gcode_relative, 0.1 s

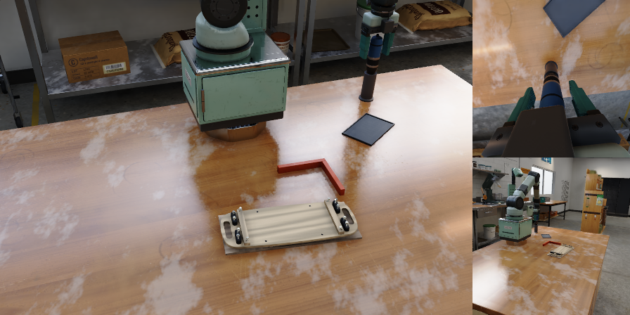R -22 463 923, 0 0 -100, 5 -100 0, 70. Camera 1178 -361 1541, -77 24 -59, 30 95 0

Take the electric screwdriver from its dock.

G91 G1 X0.5 Y0.4 Z-0.9
